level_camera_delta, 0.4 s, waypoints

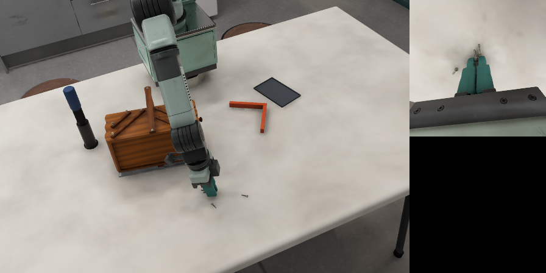R -51 906 688, 20 98 -3, 14 0 99, 6. Camera 920, -5 70 71, 100 8 0

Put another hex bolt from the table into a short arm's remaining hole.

R506483503500493500494
